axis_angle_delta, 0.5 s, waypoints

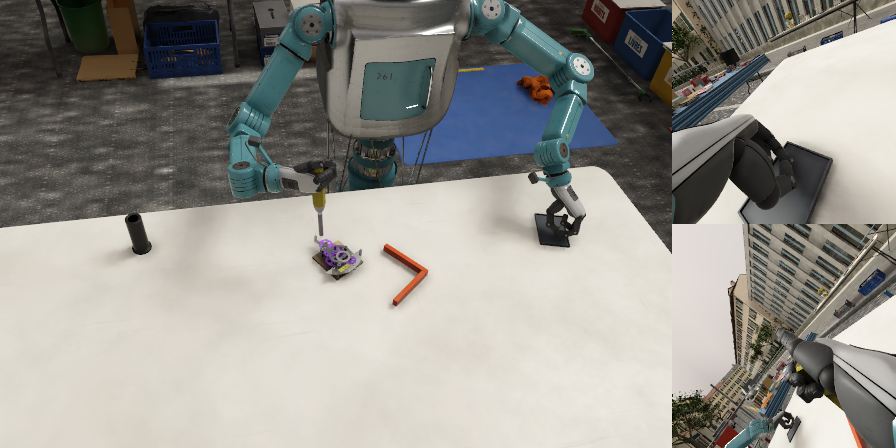R 515 -244 1062, -33 93 19, 94 33 4, 0, tips 68 94 79, 22 39 70, 5 34 59. L 566 354 770, 20 -21 -96, -76 -65 -2, 0, tips 18 -39 106, 19 -52 108, 6 -44 66. Base. Camera 1457 -476 1876, -67 16 -72, 20 98 4

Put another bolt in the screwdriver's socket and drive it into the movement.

right position: 1.2 2.3 0.0; rotation: -0.12 0.82 -0.56 2.7; thumb: -0.4 0.2 0.1; index: 0.1 0.2 -0.7; middle: 0.0 0.4 -0.4
left position: 0.0 0.0 1.3; rotation: -0.82 -0.57 0.00 0.5; thumb: 0.2 -1.6 -1.0; index: 0.3 1.4 -1.0; middle: 0.0 0.1 0.0
